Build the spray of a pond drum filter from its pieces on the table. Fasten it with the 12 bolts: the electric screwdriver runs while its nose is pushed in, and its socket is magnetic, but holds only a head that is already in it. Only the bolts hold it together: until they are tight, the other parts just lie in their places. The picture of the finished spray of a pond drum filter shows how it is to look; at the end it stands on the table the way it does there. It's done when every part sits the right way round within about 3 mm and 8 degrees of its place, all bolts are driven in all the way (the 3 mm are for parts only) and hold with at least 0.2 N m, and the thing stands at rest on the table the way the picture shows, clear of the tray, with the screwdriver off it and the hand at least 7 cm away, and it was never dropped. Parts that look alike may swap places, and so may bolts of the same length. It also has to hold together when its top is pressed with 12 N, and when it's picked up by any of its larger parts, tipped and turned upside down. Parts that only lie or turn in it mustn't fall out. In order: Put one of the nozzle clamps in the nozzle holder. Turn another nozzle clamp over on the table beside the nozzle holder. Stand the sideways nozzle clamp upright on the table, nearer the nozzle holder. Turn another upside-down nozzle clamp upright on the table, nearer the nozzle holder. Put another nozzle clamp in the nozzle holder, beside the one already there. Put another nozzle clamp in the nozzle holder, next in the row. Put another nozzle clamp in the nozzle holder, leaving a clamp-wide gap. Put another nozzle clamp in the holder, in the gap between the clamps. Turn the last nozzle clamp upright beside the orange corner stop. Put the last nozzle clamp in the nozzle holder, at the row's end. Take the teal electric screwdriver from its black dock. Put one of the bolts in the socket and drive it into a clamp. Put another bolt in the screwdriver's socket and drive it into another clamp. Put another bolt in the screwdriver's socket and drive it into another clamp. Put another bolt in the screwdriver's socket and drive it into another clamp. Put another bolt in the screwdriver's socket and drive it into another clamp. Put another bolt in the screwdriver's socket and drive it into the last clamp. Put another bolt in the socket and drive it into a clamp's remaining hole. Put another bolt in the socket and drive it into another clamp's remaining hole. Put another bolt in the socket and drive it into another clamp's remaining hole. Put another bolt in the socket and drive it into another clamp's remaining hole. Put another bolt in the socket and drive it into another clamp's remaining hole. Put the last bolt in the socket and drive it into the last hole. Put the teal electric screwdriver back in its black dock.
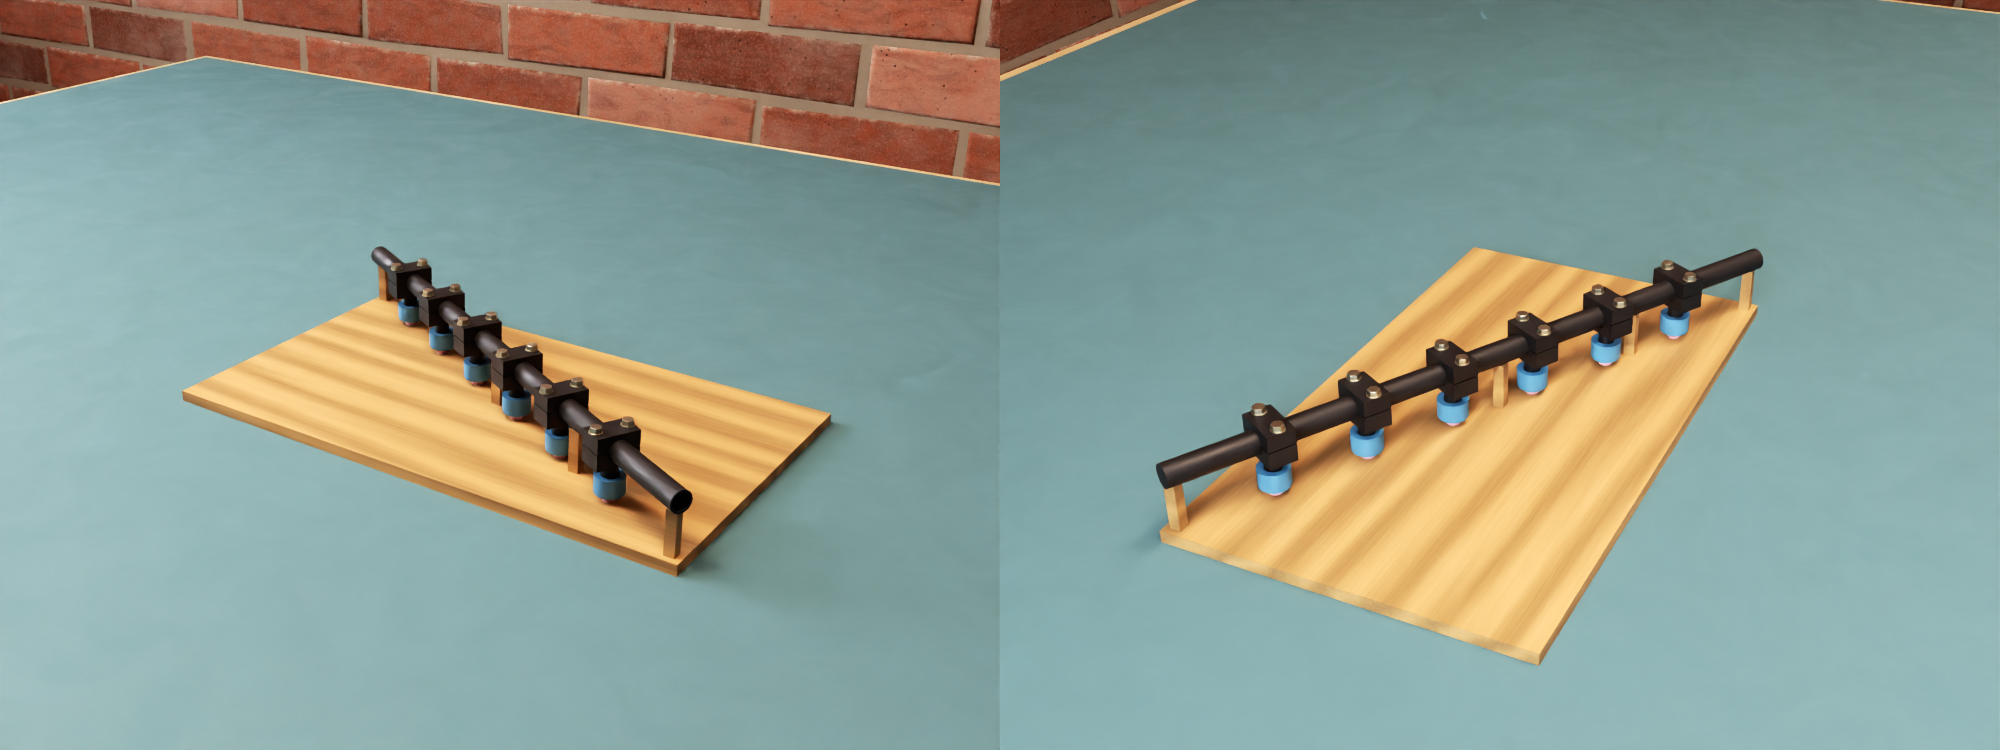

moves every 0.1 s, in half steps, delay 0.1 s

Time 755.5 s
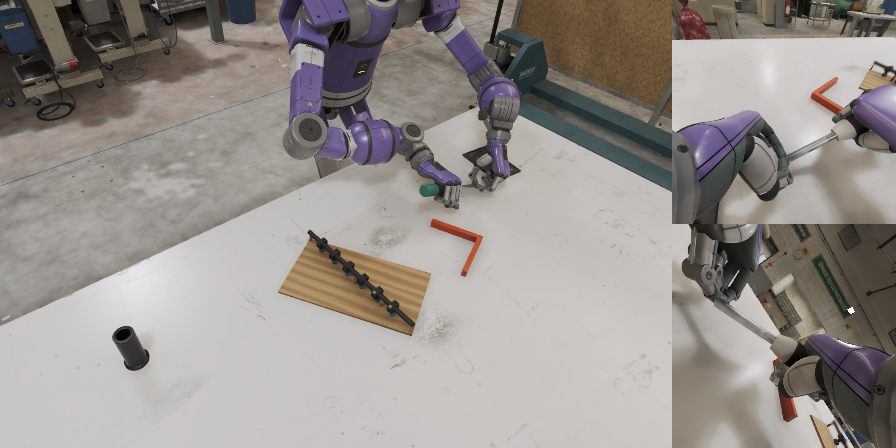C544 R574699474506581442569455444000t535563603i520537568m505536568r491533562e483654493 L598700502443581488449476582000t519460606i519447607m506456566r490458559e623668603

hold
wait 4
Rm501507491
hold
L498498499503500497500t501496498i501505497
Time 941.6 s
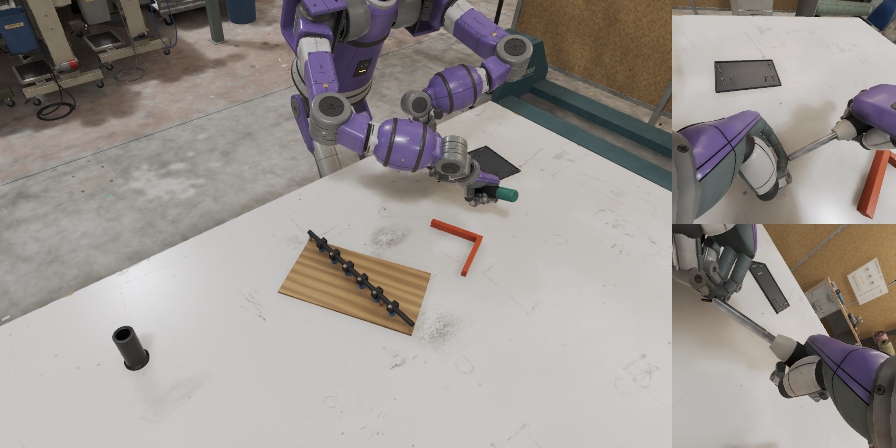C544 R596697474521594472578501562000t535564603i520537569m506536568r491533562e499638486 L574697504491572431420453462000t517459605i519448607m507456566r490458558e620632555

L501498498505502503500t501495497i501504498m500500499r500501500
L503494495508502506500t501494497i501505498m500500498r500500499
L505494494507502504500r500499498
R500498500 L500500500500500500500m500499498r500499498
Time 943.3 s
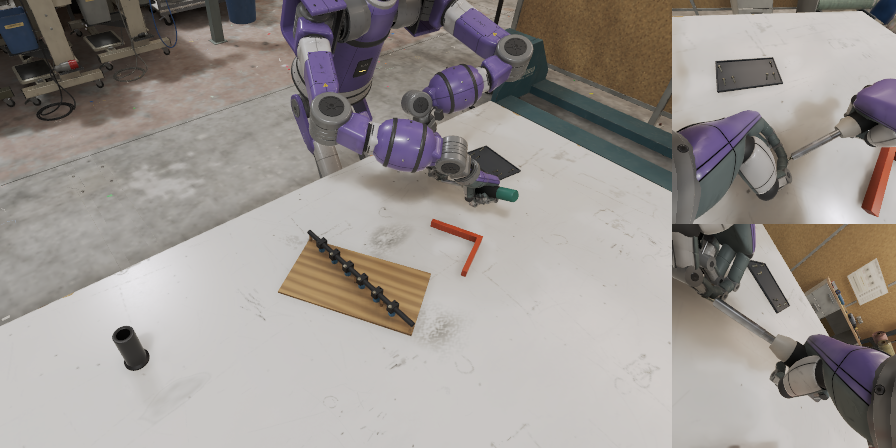C544 R596697474521594472578501562000t535564603i520537569m506536568r490534562e499638486 L573698505489574433421453462000t517458606i519448607m507455563r490457556e620632555

L491506511
hold
hold
hold
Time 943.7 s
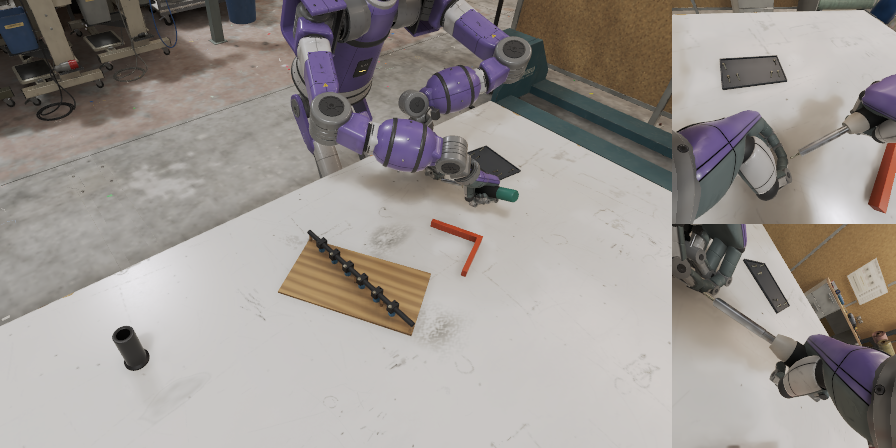C544 R596697474521594472578501562000t535564603i520537569m506536568r490534562e499638486 L571699507489573433421453462000t517458606i519448607m507455563r490457556e620633555

Rr500510492
hold
hold
hold
Rm499507490r499510492
hold
Ri502508488
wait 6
Ri501508488m500507490
hold
hold
hold
hold
hold
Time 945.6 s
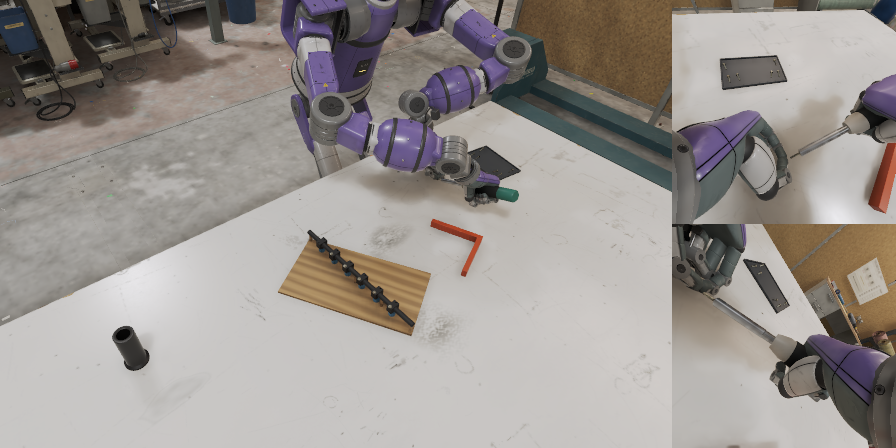C544 R596697474521594472579501562000t535564603i520537569m505536568r491534562e499638486 L571699507489574433421453462000t517458606i519448607m507455563r490457556e620633555

hold
Rm501507491r498510491
hold
hold
Rr499510492
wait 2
Rm500507490
hold
Ri501509488
hold
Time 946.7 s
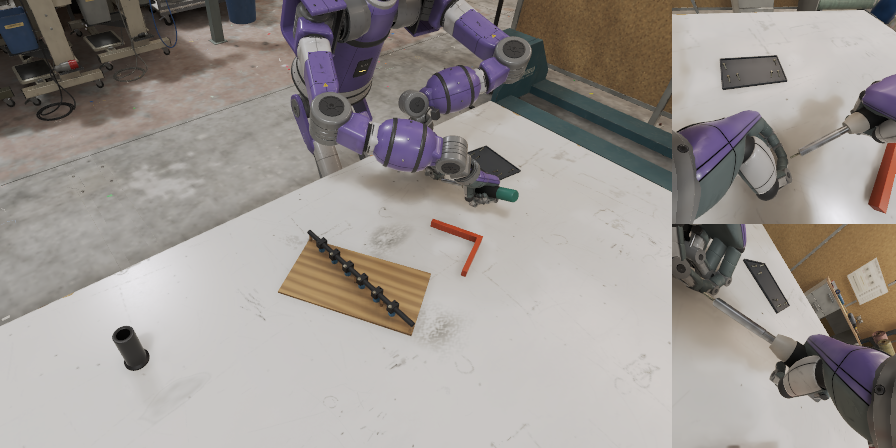C544 R596697474521594472579501562000t535564603i520537569m506536568r490533562e499638486 L571699507489574433421453462000t517458606i519448607m507455563r490457556e620633555

Rm499507491
R501496498r500510492 L499496504t500498498i500501499m500501502r500501502
R503492491 L501490510t500503500i499496500m500502506r500501505
R499486482496504501500 L507482515502496501500t500507501i499492501m499500507r500503507
R488482474492510502500 L514474517505490503500t500507501m500500504r500501506
R468476464486516502500 L520466517509484503500m500500502r500501505e516470504
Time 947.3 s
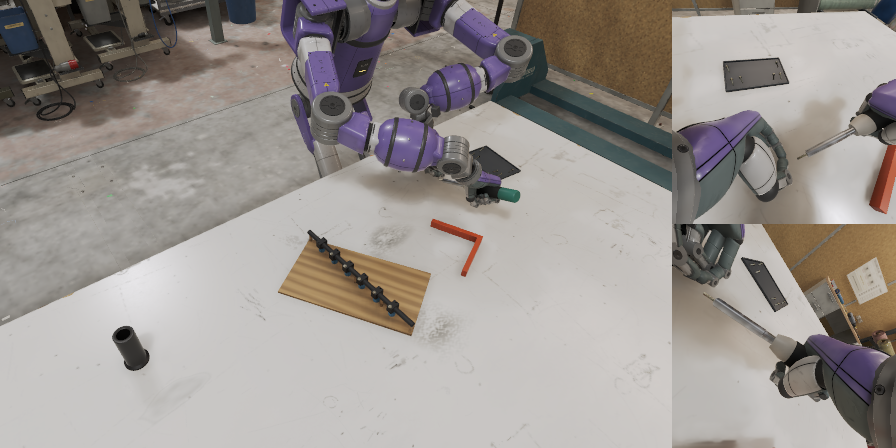C544 R596696472520594471579502561000t535564603i520537569m505536568r491533562e499637486 L572697509489574434421453460000t517461606i519444607m507456568r490458561e621632556

R450472461482520501500m500507491 L526460515514480506500m500500502e515454502
R435470457478524505500 L534456515519474507500t500501500i500499500r500501502e518448505
R431470458476526505500r499510492 L537456512521472508500m500500502e516442505
R426472458475528506500 L539456511521470508500m500500502
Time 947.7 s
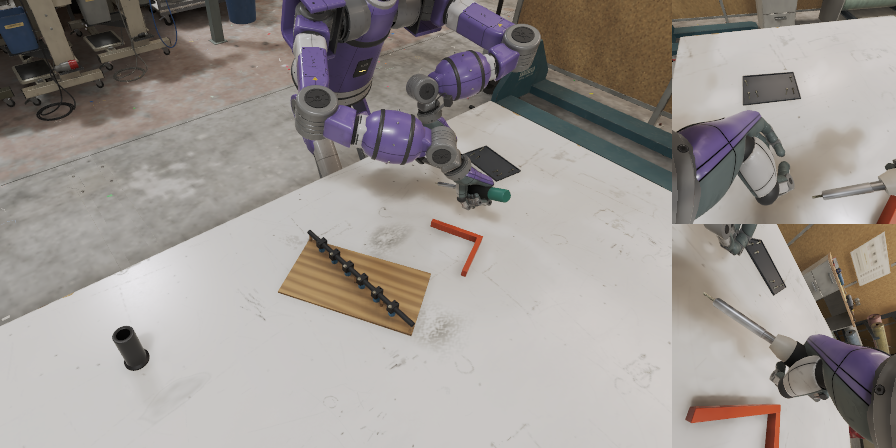C544 R587690463513589457587511548000t535564603i520537569m505536568r491533562e489631484 L578689513495580440430454445003t517466606i518440608m506456571r490460566e624624557

R426470458476528503500 L536456510519470509500m500500502e516462512
R424470456476528505500 L538456509519470509500e514452512
R426470456475528506500 L538456509519470509500m500500501e512450513
R426470456475528506500 L538462509521470508500
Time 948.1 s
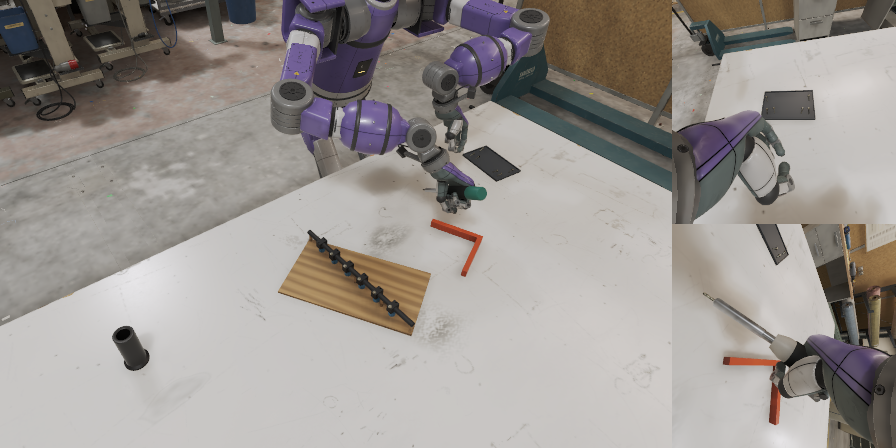C544 R570685454500580440594520528000t535564603i520537569m505536568r491533562e476628483 L586680515502588452447460425003t517466606i518439608m506456573r490460566e628614559

R426474456475528506500 L539478511521470508500
R428472455475528506500m501507491 L538500509519470509500
R428472457475528506500 L541520510519470509500
R428474463476528505500 L539536511519472507500
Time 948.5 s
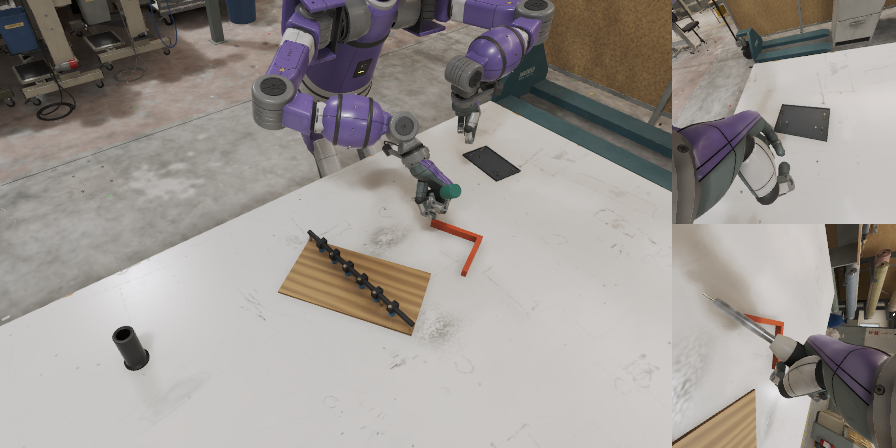C544 R554678444484567428596527503000t535564603i520537569m505536568r491533562e466626485 L594676518505594466468470410003t517466606i518439608m506456574r490460566e630611562

R425474468476528505500e467492510 L539546511521472506500
R424472477475528506500 L541550510521470508500
R425472487474528504500m500507491r499510493 L540548509519470509500
R421474495475528506500 L541548510519470507500
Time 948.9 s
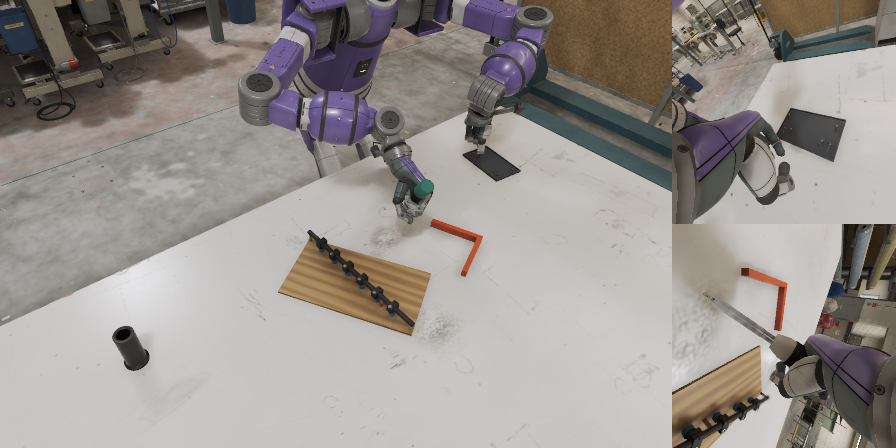C544 R538672437467552422594528479000t535564603i520537569m506536568r491533562e459625488 L603684520505598482489483402003t517466606i518439608m506456574r490460566e631617564

R422472497476528505500 L539546511519472507500
R420472497476530505500 L537544512517474507500e496524499
R422474497476528505500 L532538509514476506500
R420474497475528506500m499507491 L525528507511482503500
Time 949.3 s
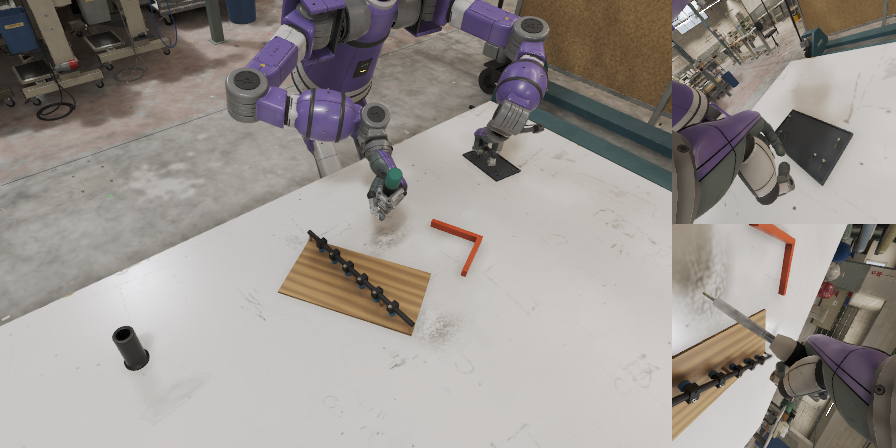C544 R520665436449537422586525455000t535564603i520537569m506536568r491534562e452625491 L611694523502600497511497401003t517466606i518439608m506456574r490460566e631623564

R418476498475530506500e475494514 L516518504507490502500
R420474497476530505500r499510492 L507510502502494501500
R422474499476528505500
R418474498475528506500 L500502500500500500500
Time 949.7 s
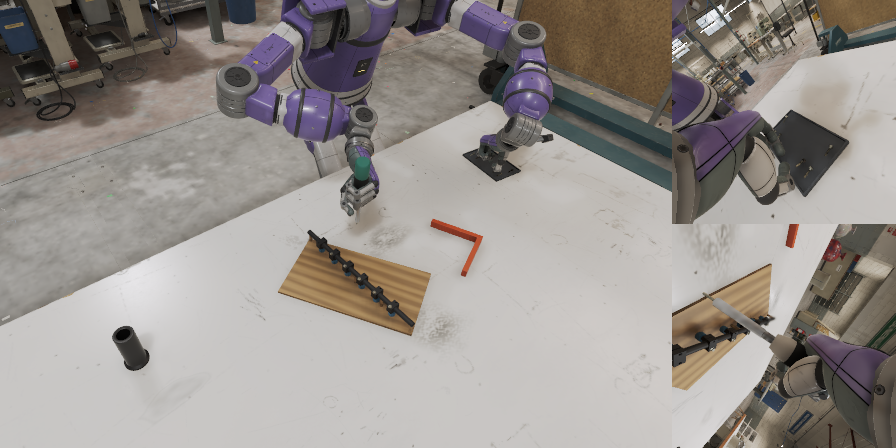C544 R502659436433521429574518435000t535564603i520537569m505536568r491534562e446624494 L615699524500600503520503402003t517466606i518439608m506456574r490460566e629626564

R422476499476528503500
R430482498478524503500
R441488497482520503500
R458500498489516504500m500507491
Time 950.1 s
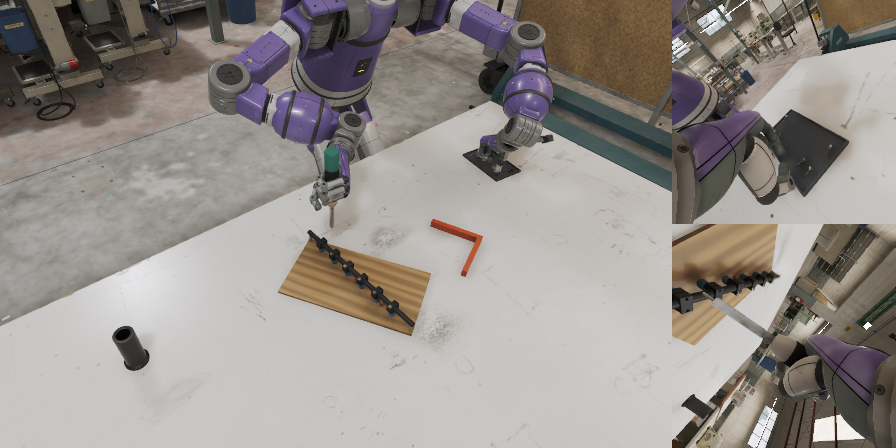C544 R485654436420506441560507420000t535564603i520537569m505536568r491534562e441624498 L615699524500600503520503402003t517466606i518439608m506456574r490460566e629626563

R477510501494510502500
R492512500
R498510499
R500506500
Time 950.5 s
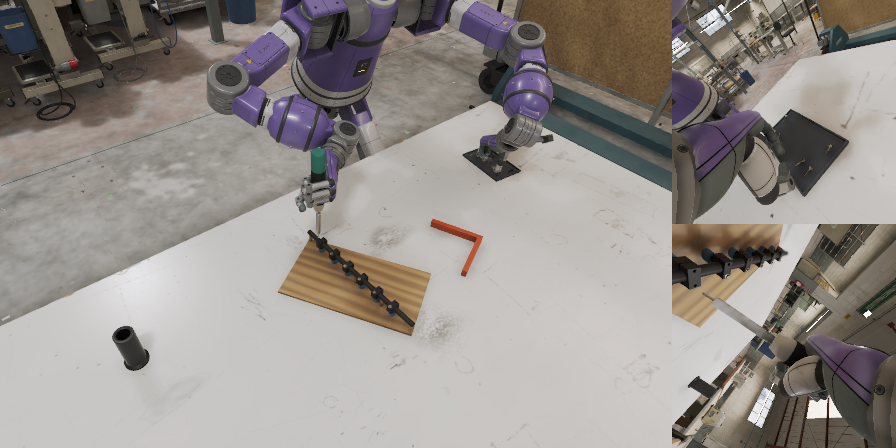C544 R479655436415501447553503415000t535564603i520537569m505536568r491534562e440625498 L615699524500600503520503402003t517466606i518439608m506456574r490460566e629626564

Rr499510491
Rm501507491
R500498500501500498500
hold
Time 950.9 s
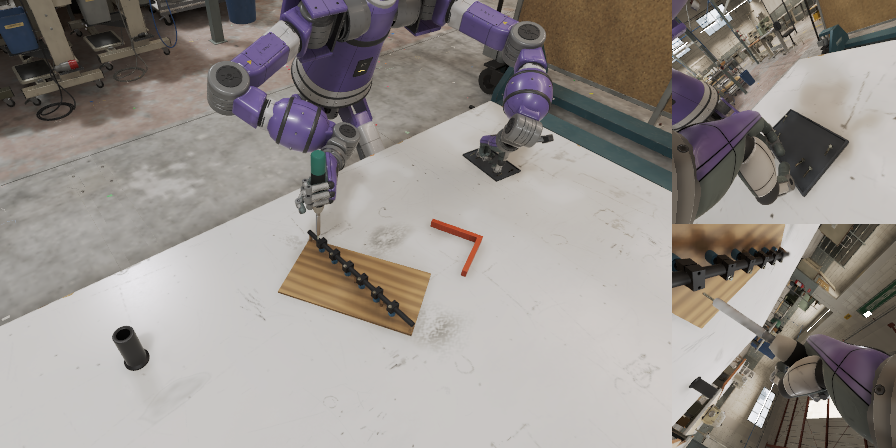C544 R479656436415501447553503415000t535564603i520537569m505536568r491534562e440625498 L615699524500600503520503402003t517466606i518439608m506456574r490460566e629626564

R500498500499500498500
hold
hold
Rm500507490
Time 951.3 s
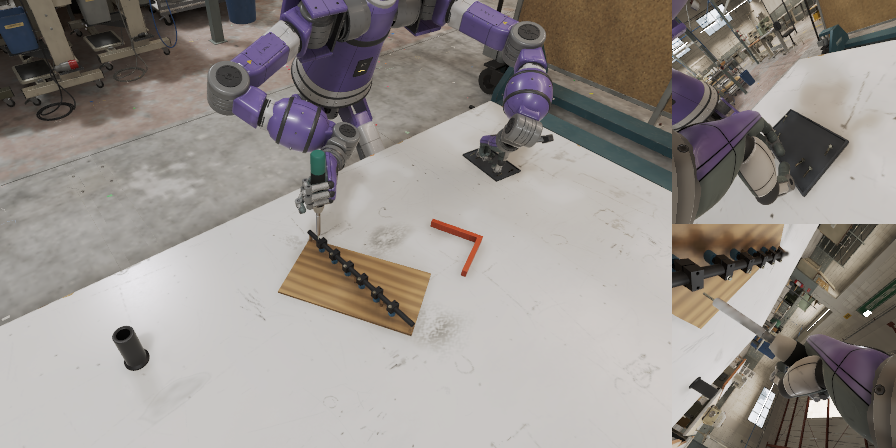C544 R479656436415502447553502415000t535564603i520537569m506536568r491533562e440625498 L615699524500600503520503402003t517466606i518439608m506456574r490460566e629626564

hold
hold
hold
Rm499508491
Rr499510492
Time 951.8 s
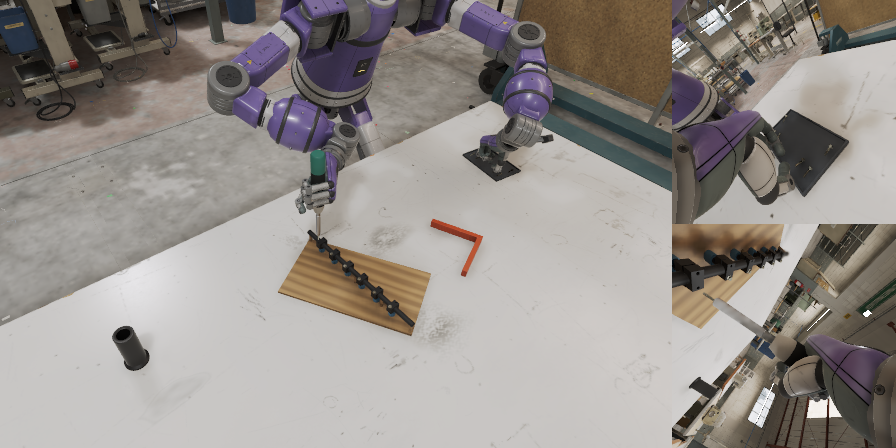C544 R479656436415502447553502415000t535564603i520537569m506536567r491534562e440625498 L615699524500600503520503402003t517466606i518439608m506456574r490460566e629626564

hold
Rm500508492
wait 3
Rm500508493
R500500500
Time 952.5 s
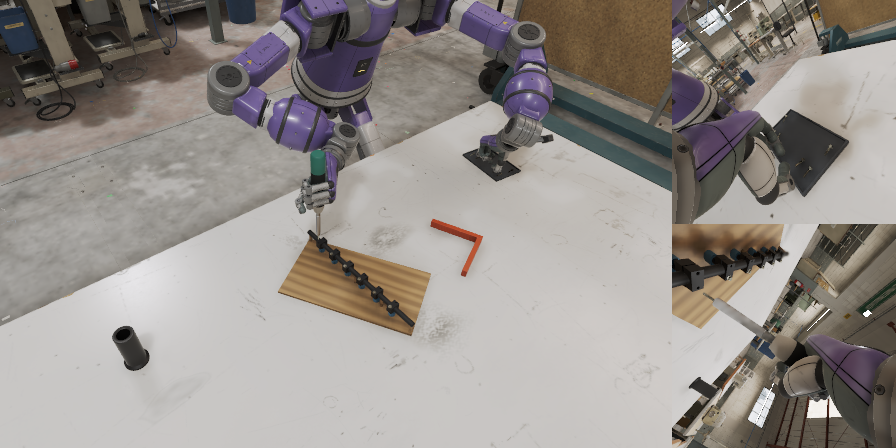C544 R479656436415502447553502415000t535564603i520537569m505536567r491534562e440625498 L615699524500600503520503402003t517466606i518439608m506456574r490460566e629626564

R501504498
R501508498m500508492
R501510498
R501508498
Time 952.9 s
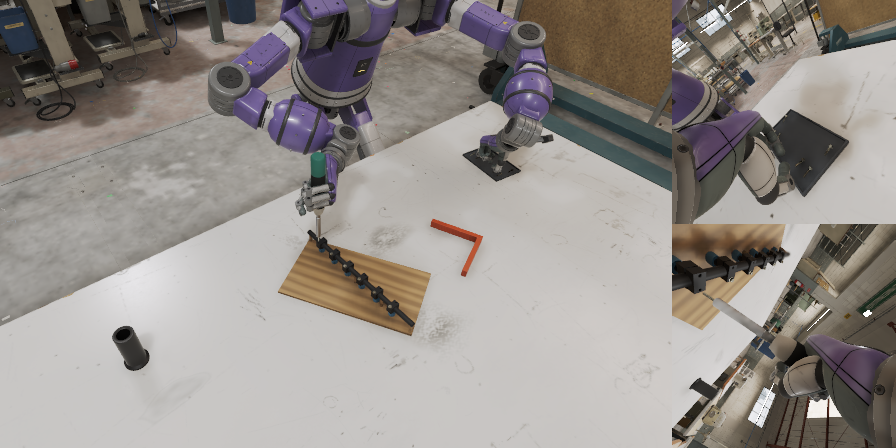C544 R479657435415501447553502415000t535564603i520537569m505537568r491534562e441626498 L615699524500600503520503402003t517466606i518439608m506456574r490460566e629626564

R502506499
R500504500
hold
hold
